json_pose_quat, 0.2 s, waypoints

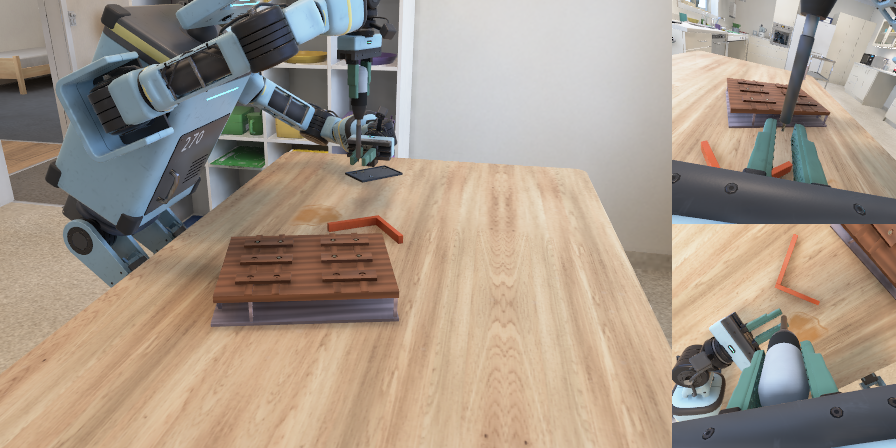R 495 31 1072, 0 0 -100, -34 -94 1, 36. L 494 42 910, -8 -99 -7, -100 8 0, 18. Base. Camera 779 -1251 1286, -24 89 -38, 97 25 -1
{"right": {"position": [0.495, 0.031, 1.072], "rotation": [0.002, 0.985, -0.173, -0.002], "gripper": 0.036}, "left": {"position": [0.494, 0.042, 0.910], "rotation": [0.503, 0.495, -0.538, 0.462], "gripper": 0.018}, "base": [0.000, 0.000, 0.000]}

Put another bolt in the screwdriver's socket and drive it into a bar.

{"right": {"position": [0.487, 0.005, 1.081], "rotation": [0.001, 0.984, -0.178, -0.001], "gripper": 0.001}, "left": {"position": [0.495, 0.082, 0.906], "rotation": [0.464, 0.488, -0.579, 0.459], "gripper": 0.015}, "base": [0.000, -0.001, 0.000]}
